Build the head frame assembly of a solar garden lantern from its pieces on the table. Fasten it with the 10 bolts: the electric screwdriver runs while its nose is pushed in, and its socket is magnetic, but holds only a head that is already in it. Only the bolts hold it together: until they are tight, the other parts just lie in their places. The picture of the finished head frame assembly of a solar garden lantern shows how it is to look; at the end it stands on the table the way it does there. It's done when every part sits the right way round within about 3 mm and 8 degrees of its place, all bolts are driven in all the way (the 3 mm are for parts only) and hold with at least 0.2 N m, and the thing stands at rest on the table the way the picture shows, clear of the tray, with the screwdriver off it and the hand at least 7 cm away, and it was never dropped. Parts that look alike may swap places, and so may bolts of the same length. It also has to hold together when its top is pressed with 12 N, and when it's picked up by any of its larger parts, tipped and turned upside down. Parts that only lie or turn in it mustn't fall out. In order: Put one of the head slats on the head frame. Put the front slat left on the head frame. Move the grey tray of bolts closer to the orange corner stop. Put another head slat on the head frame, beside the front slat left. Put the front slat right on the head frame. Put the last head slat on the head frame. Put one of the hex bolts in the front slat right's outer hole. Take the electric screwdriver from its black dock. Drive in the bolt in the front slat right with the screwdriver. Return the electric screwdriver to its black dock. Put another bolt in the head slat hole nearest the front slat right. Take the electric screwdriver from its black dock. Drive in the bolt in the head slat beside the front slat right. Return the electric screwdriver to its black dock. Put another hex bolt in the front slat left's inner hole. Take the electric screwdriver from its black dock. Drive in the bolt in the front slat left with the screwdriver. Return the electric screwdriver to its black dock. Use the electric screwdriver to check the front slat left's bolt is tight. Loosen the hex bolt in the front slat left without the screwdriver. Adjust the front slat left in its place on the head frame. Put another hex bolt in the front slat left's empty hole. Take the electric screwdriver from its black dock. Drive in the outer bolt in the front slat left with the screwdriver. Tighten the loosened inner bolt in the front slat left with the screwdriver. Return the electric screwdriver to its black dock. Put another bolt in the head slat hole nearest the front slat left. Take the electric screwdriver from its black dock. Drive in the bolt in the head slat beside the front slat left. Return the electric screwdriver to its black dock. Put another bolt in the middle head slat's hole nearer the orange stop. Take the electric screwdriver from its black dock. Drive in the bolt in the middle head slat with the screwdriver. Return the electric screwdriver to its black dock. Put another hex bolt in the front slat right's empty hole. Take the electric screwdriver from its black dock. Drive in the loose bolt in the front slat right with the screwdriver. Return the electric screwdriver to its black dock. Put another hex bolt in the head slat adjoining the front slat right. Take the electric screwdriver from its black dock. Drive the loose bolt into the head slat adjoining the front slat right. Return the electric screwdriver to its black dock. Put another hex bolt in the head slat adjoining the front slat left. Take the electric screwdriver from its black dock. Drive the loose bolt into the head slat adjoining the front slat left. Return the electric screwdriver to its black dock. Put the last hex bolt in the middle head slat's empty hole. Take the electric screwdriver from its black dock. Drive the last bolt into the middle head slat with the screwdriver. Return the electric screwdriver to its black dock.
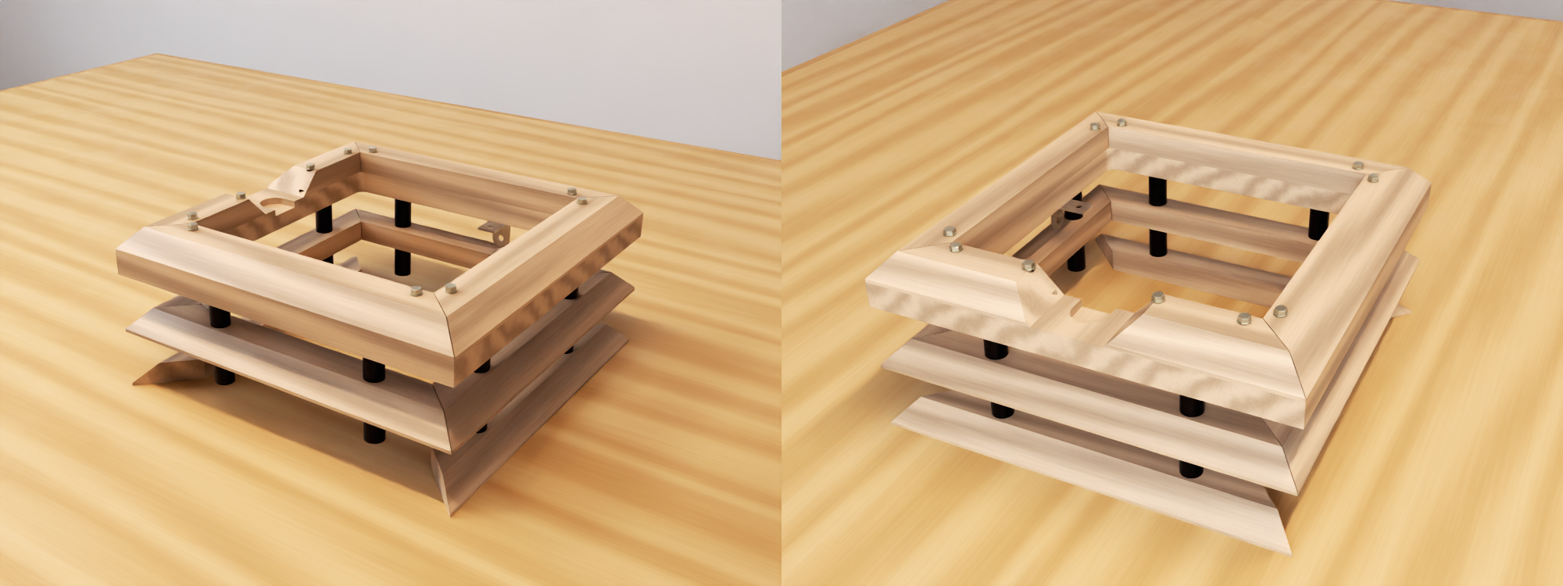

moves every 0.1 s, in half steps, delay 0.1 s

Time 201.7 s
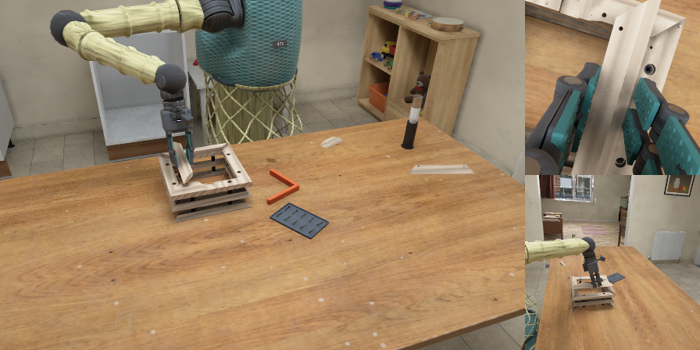C533 R443670530509597476406500465032e343600616

R472504487
R463504483e488518520
R462506485
R469506487
R482510491498500501500
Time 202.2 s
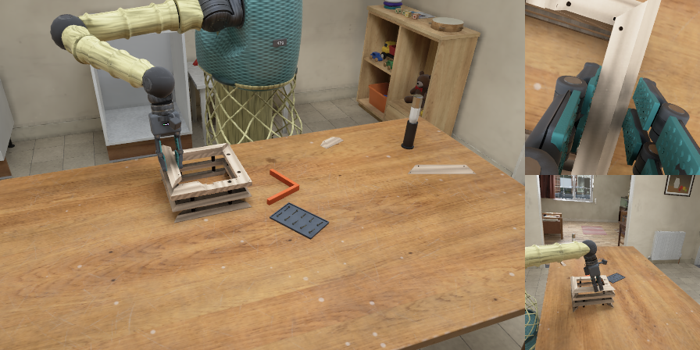C533 R434671526510597476406501465032e341604620

R496510498
hold
hold
hold
hold
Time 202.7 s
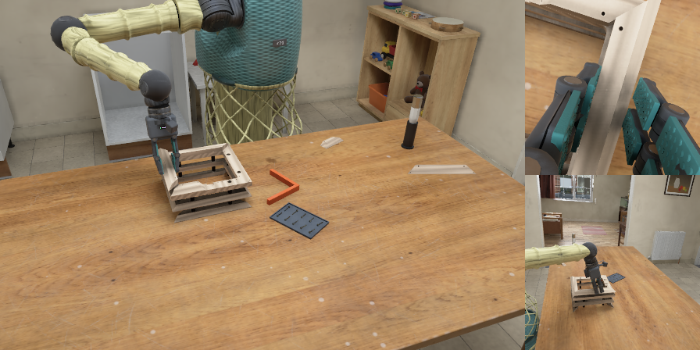C533 R433673525509597476406500465032e341605621

hold
R500500500
hold
hold
hold
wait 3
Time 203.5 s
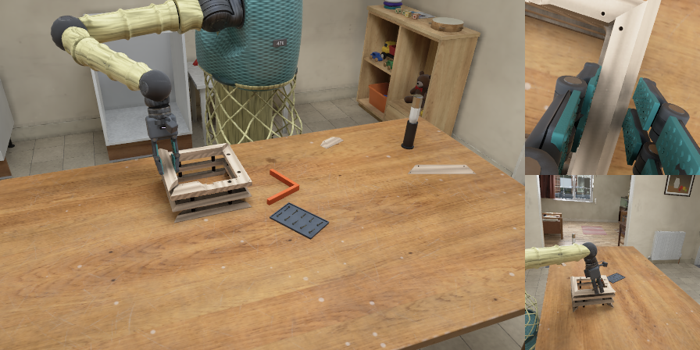C533 R433673525509597476406500465032e341605621

R501500502
R503504500
R503508500
R501508502
R501508502
R501510502
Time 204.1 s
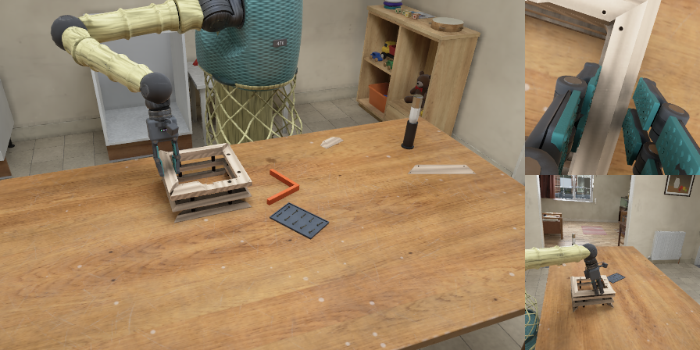C533 R433675525509597476406500465032e341605621

R501508502
R500506500
R500506500
R501506502
R501504502
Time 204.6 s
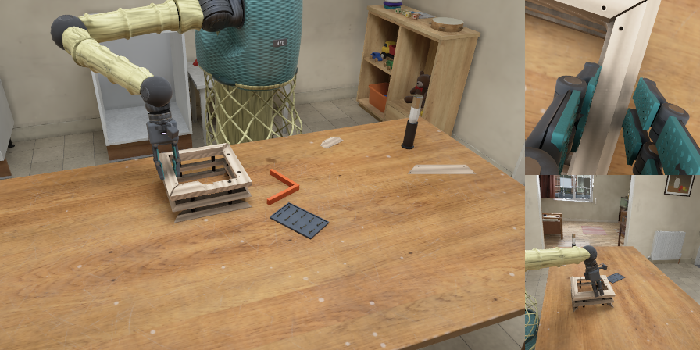C533 R433678525509597476406500465032e341604621

R501498502
hold
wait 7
R501500502
R501504502
hold
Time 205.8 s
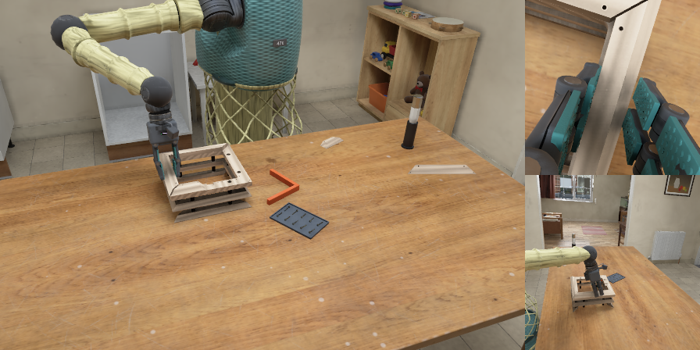C533 R433678525509597476406500465032e341604621

hold
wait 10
R500502503
R500500503
hold
hold
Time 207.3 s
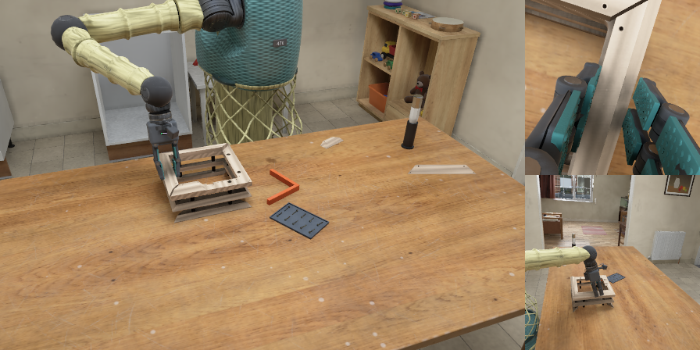C533 R433678525509597476406500465032e341605621

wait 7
R500500500500500500513
hold
hold
hold
hold
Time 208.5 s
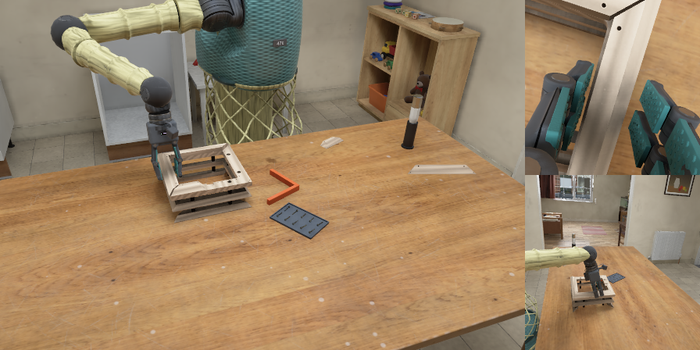C533 R433678525509597476406500465046e341605621

R501500502503500500500
R503502500508500504500
R503506497516500507500
R505510496525500508500
R506510498525500508500
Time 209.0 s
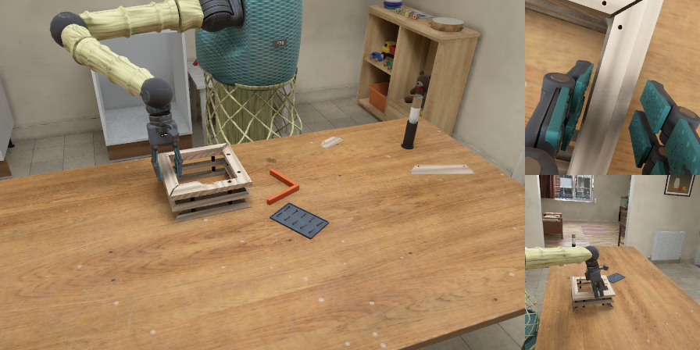C533 R433679525507598482406500465045e343600617

R506506498522502508500
R504504499516502507500
R503504500511500504500
hold
R501500502
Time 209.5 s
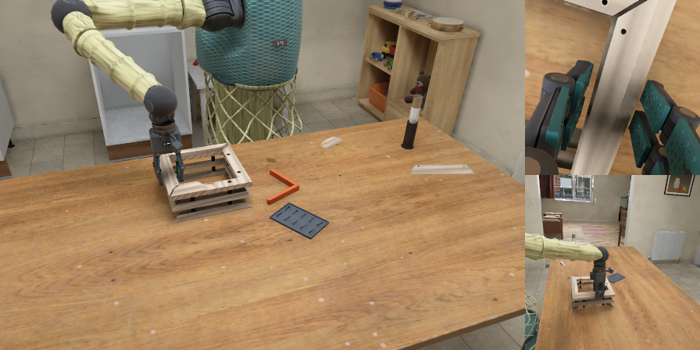C533 R434681524501600500406500466045e352587605

R504498502500500500485
R504498502
hold
hold
hold
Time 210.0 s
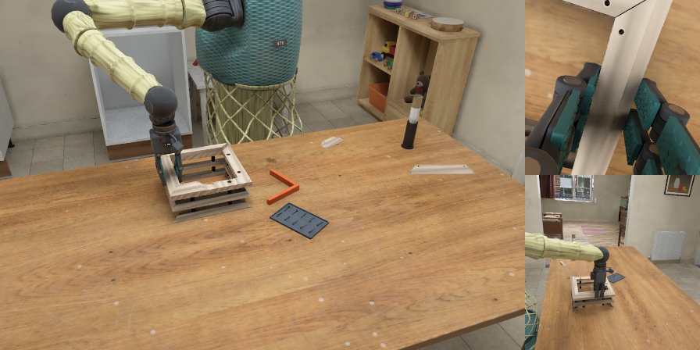C533 R434681524501600500406501465033e352587605

R501500502
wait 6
R501500502500500500513
hold
hold
hold
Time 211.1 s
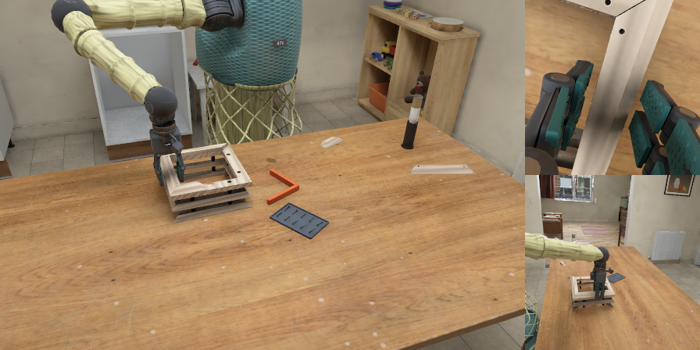C533 R434681525501600500406501465046e352587605

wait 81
R501496502
R501490502
R501478502
R503462503
R508448507500498500504
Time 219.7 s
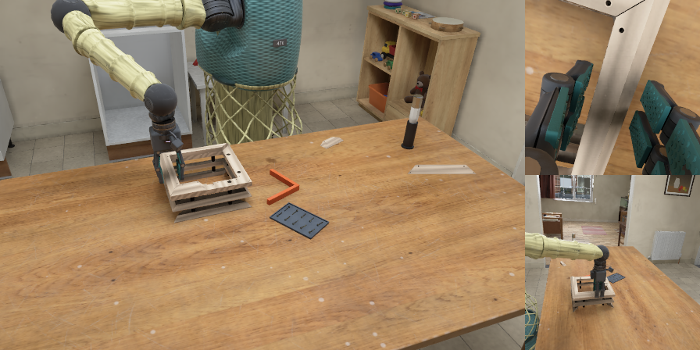C533 R434678525501600500406501465046e352587605

R521440516500492500500
R538444528502484499500
R551468538502478499500
R561492543503474497500
R570506551503472497500
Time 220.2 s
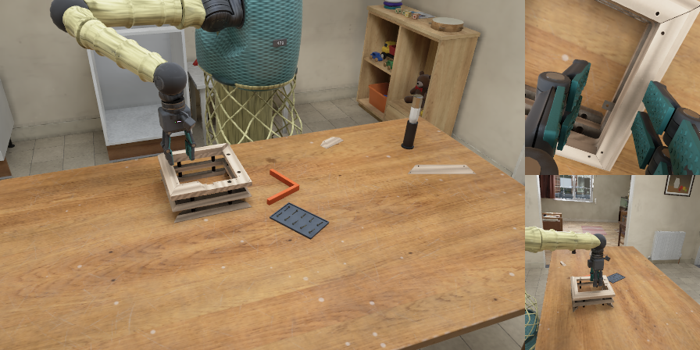C533 R443666531502600501411502454050e351585607

R577510556503470497504e527476473
R578510558502468496500
R578508558503468495505
R577506556503468495500
R575508558502468493500
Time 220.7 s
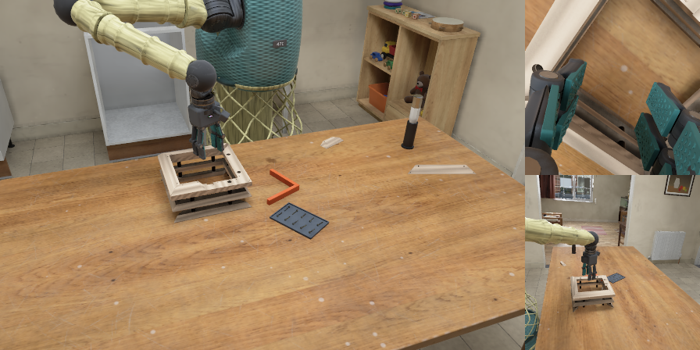C533 R465669547504600504430506428056e361576598

R575510558502468493500e538478467
R576510559501468494504
R578510558501468494500
R577510556502468493500e551480461
R577508556502468493503
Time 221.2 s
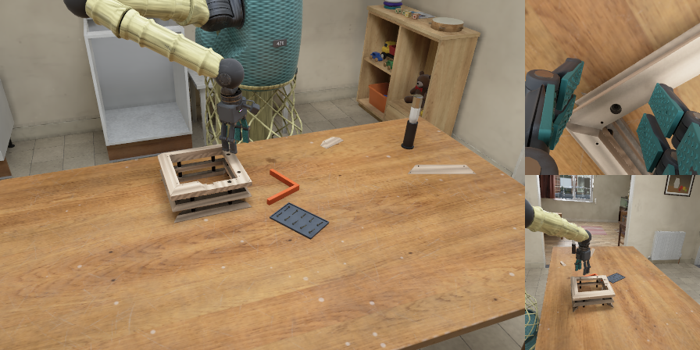C533 R483672561506600506452509412060e371569589

R575508558501470492505
R577510556501470492500e564484461
R577510556499468493500
R577512556499468493500e573490459
R577512556499468493505
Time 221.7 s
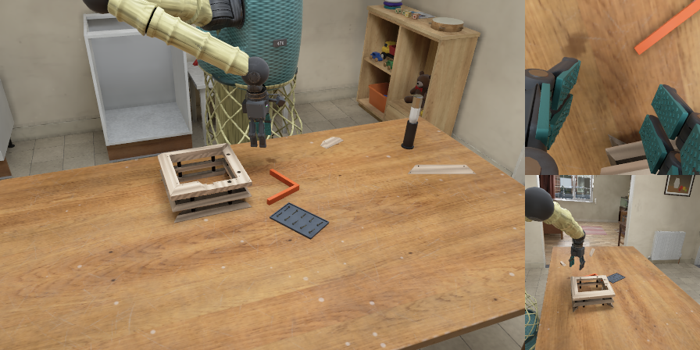C533 R503675576509599509480511403065e388564578

R577510556501470492500
R578508558501470492500e580494466
R578508558499468493500
R577508556498468491504e586500469
R578506558500470490500
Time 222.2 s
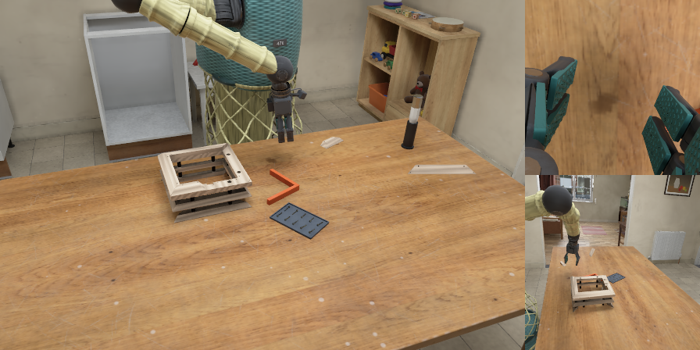C533 R523677592512599512510510401074e411561568

R576506559500470490500e588506475
R577508556498468491500
R578510555498468491505e590510481
R578510555498468491500
R575508555498470491500e588512488
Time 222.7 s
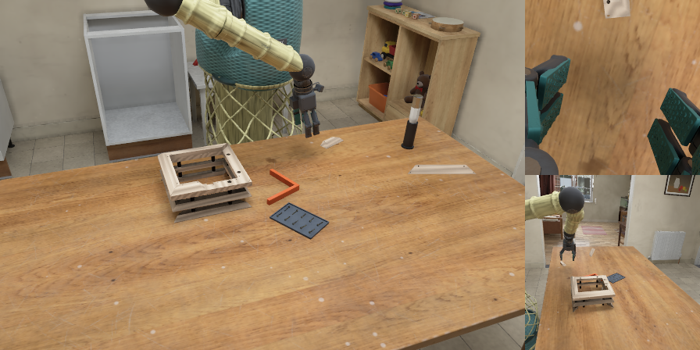C533 R544680607515598514538508408079e436561562

R574506553500470490500
R570508551500472490504
R563510546498476491500e577514497
R554514541497480493500
R542526533498484494500
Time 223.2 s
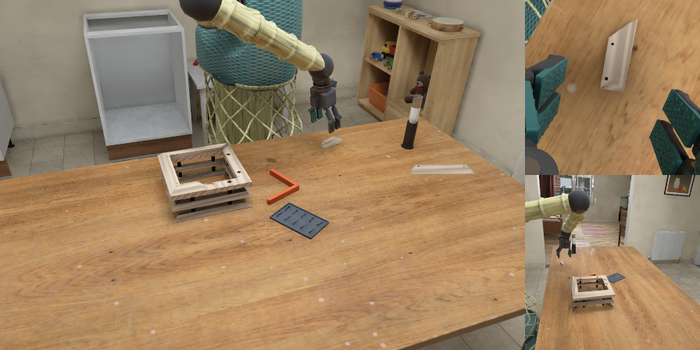C533 R562682620518597517561503421083e460564560

R530536522499488496500e543530496
R516540510500494497500
R505534503500498497500
R501524502
R500514500
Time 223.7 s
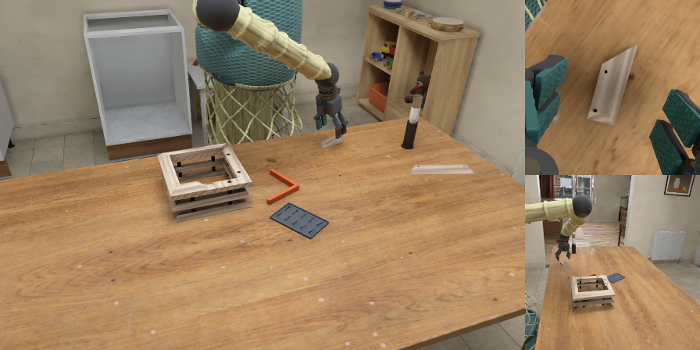C533 R567691624519597518567500425084e471570559

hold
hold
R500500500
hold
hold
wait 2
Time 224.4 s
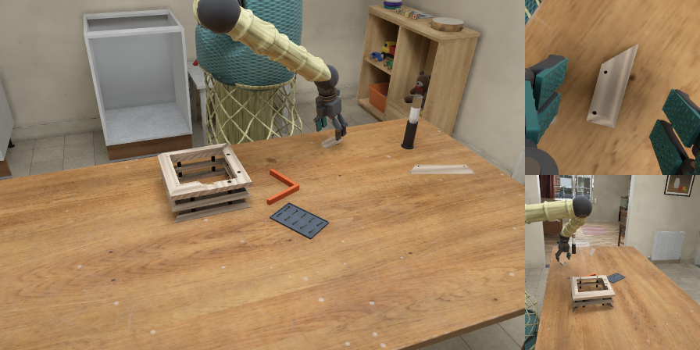C533 R567693624519597517567500425084e471571559

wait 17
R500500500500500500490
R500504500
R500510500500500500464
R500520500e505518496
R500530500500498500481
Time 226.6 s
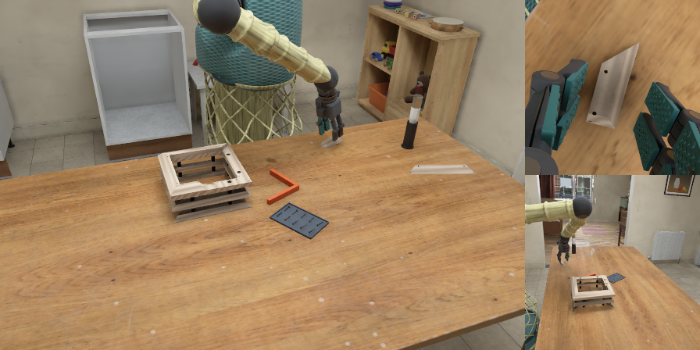C533 R567694624519597517567500425045e472572559

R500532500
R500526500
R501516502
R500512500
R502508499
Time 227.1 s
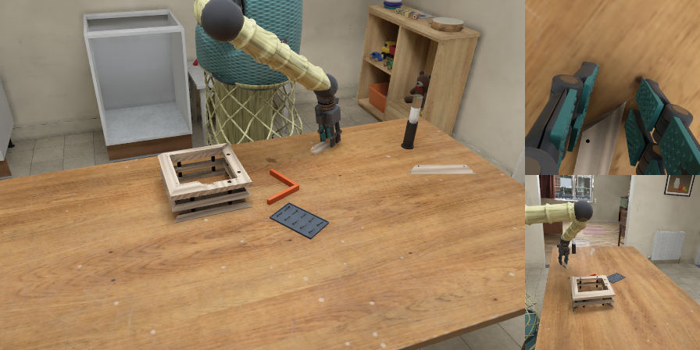C533 R567701624519597518567500426037e474577558

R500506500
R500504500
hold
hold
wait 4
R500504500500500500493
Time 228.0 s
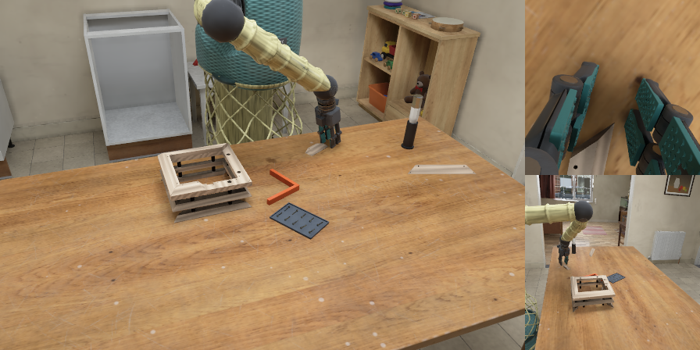C533 R567702624519597517567500426037e474577558

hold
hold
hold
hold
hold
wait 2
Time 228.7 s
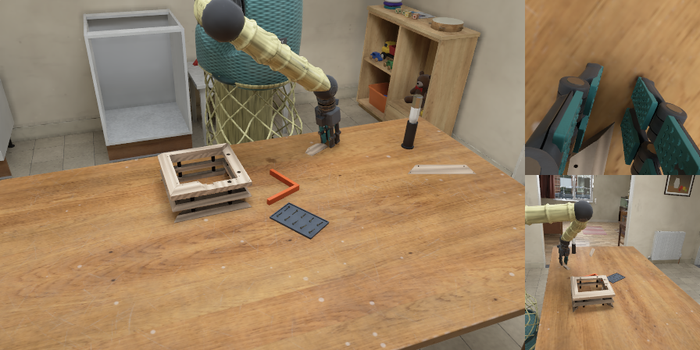C533 R567702624519597517567500426030e474577558

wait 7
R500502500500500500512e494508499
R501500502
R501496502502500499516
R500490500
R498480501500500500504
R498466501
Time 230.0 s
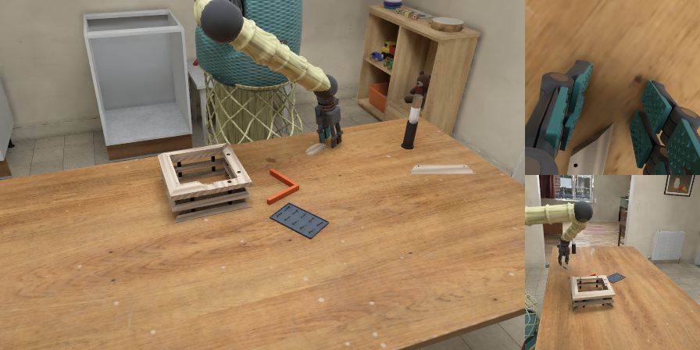C533 R567701624519597518567500426047e473577558

R498456501500500500505e487470503
R500448500
R500450500e484470505
R502460499
R502470499501500502503
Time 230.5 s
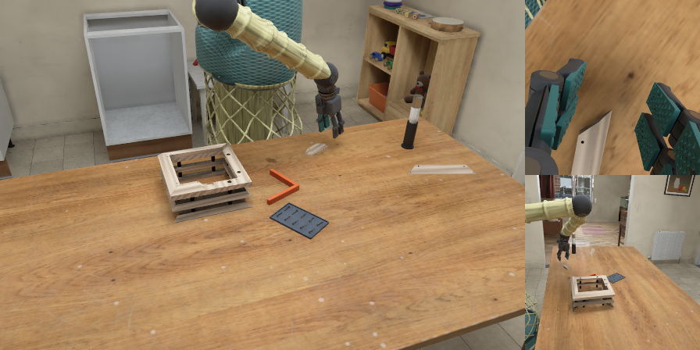C533 R567689624519597517567500426057e470569560

R503480500
R501490502
hold
hold
R500500500
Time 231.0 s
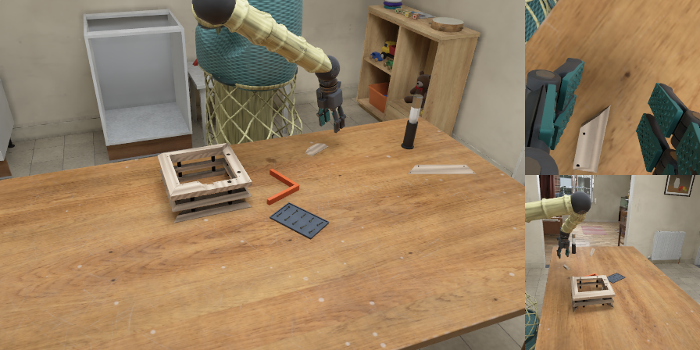C533 R567684624519597518567501426060e468566560

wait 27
R499498498500500500505
R496498498
R491498492500498500506
R482498484e472502497
R470496475500496500508
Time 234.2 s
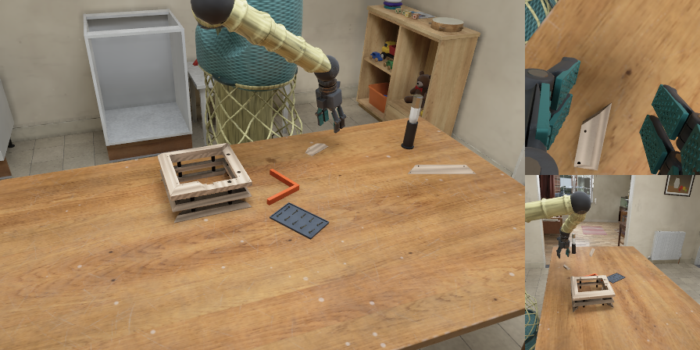C533 R566684623519597518568501426066e467566560

R460496466500494500500e442502495
R456498461500494500506
R453504461500494500500
R457512466500494500500e445510498
R470524475498496501500
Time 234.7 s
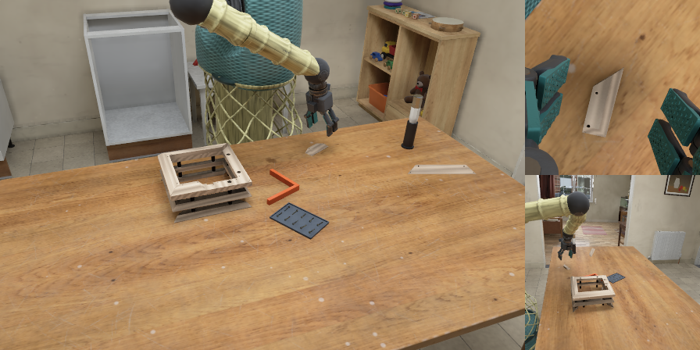C533 R555684614518596519571500429081e452566559

R483534485498498501500
R492534493e499524496
R499526498
R500516500500500500506
R500510500
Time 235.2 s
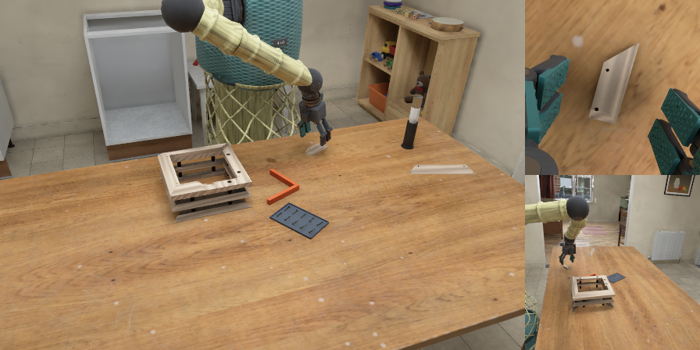C533 R551691610518597519572500431081e448571558

hold
R501502502500500500497
hold
hold
hold
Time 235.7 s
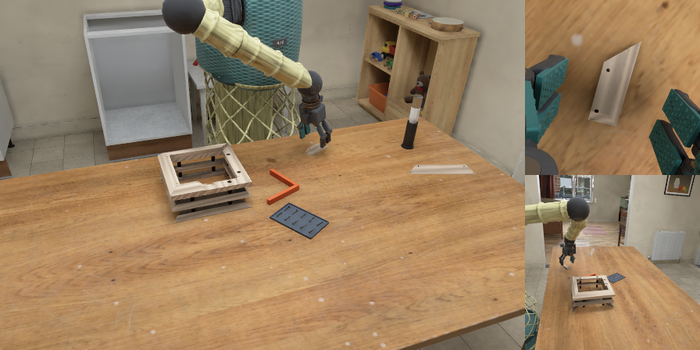C533 R551693610518597519572501431084e448572558

hold
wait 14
R500502500500500500490
R501506502
R501516502500500500468
R503526500
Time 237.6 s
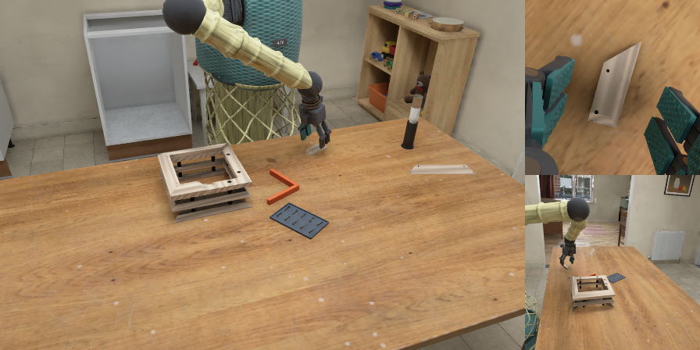C533 R551694610518597519572501431070e449572558

R503530500500500500479
R502526499e507520497
R502520499
R502514499
R502510499
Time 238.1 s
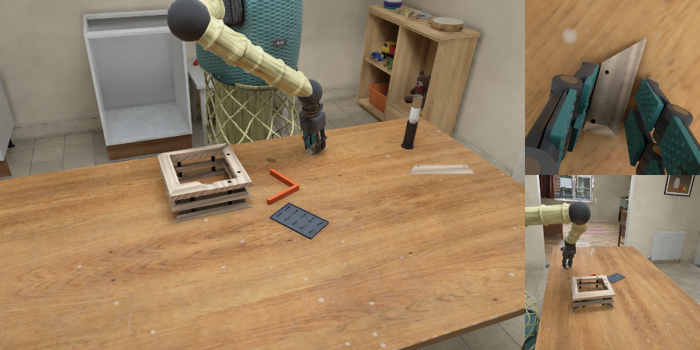C533 R551701610517597519573501431037e451577557

R500506500
R500502500
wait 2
R500502500
hold
R500502500500500500500
hold
R500502500500500500493
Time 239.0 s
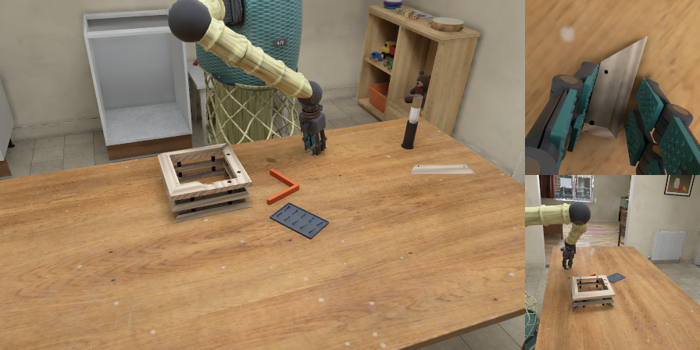C533 R551702610518597519573500431037e452577557

hold
hold
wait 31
R500498500
R500490500
R496476495
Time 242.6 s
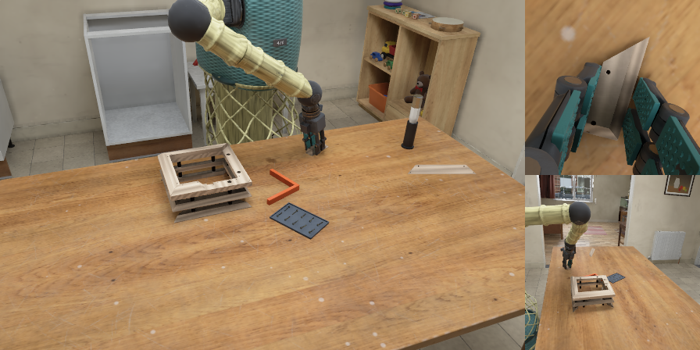C533 R551701610518597519573500431032e452577557

R490462488500502500500e470478504
R478460476500504500500
R465468466500506500500
R452472454501508502500e422486512
R443468443500508503500
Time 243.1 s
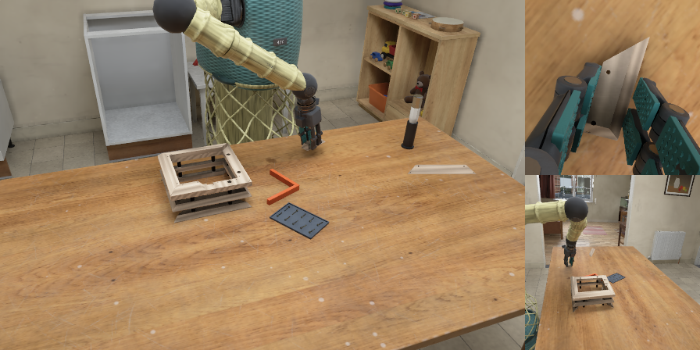C533 R545693604519597518570500429032e442571558

R439464434498510501500e400486522
R437464432500512500500
R437466432500512500500
R436464431498510501500e406494533
R435464432500510503500
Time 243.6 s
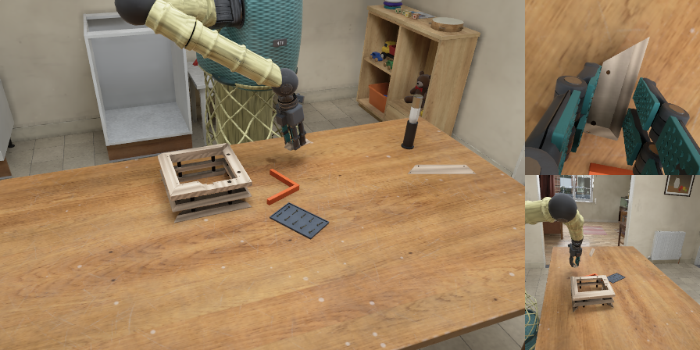C533 R529683586520597516563500422032e416568565

R432466432500512503500
R433468430498512501500e415506538
R436466431500512500500
R433464433501510502500
R432464432500510503500e430510541
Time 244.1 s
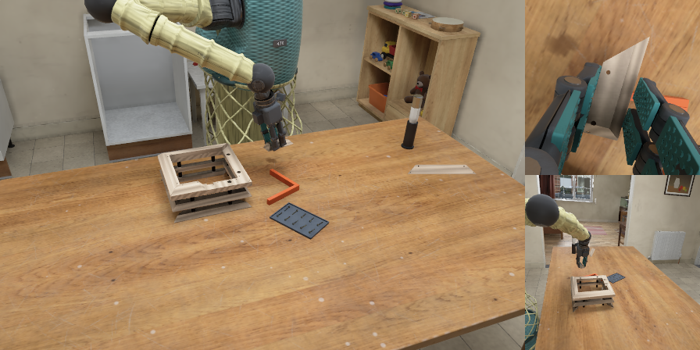C533 R511674568522597514554500416032e391569575

R432466432498512501500
R432468429498512501500
R432466426498512501500
R437464425501512502500
R441464430501510502500e465514523
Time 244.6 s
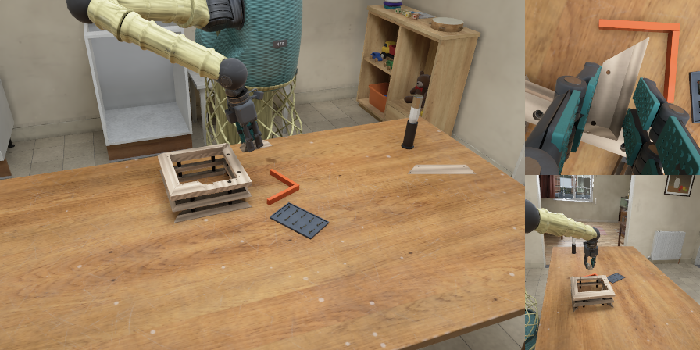C533 R492665549523597512545500411032e374573586

R443466436498510501500
R447478440498510501500
R450492445498508501500
R460512457500506503500
R473536473501506502500
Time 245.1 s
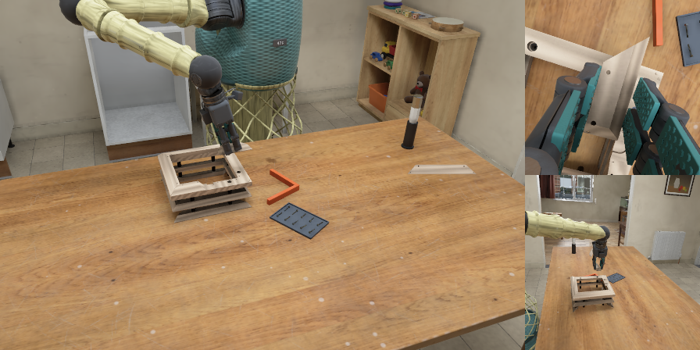C533 R476660532524597510537500407032e366576592

R487544484
R497540493
R500528500
R501518502e499512498
R500508500497500500500
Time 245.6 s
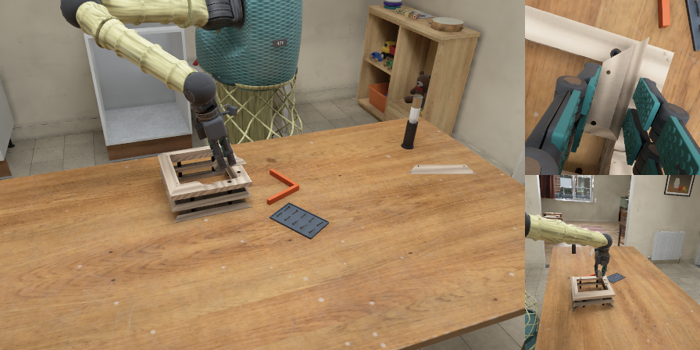C533 R474669529524597510535501406032e367578591

hold
R501498502
hold
hold
hold
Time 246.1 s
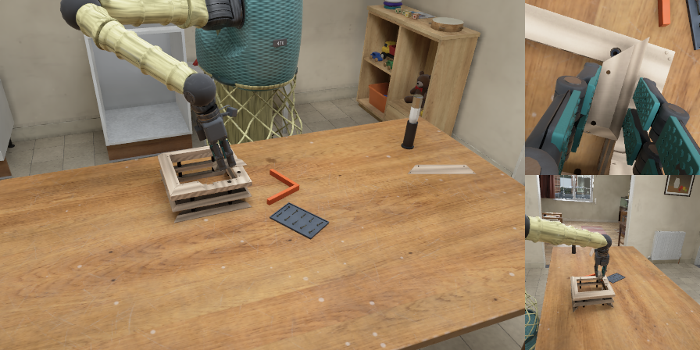C533 R474670529524597509535500406032e366579591

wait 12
R502498499
R505500493
R507502484
R513504469
R517504461
R517504463
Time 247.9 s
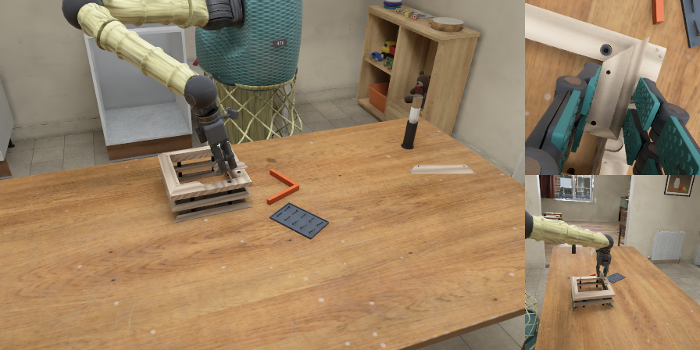C533 R476670526524597509535500406032e370578588

R511506473
R506508485
R502508496
R501506502
hold
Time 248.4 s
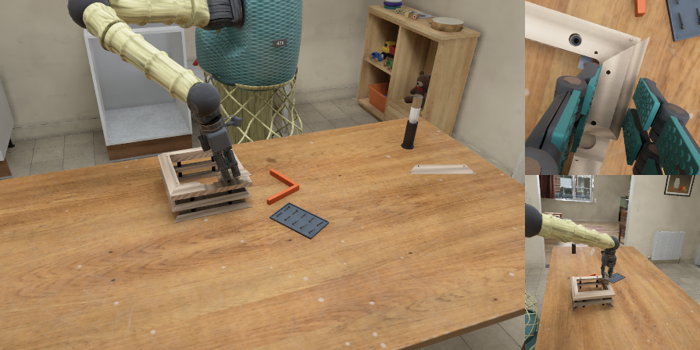C533 R478672519524597509535500406032e375576584

hold
R501498502
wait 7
R501500502
R501504502
R501508502
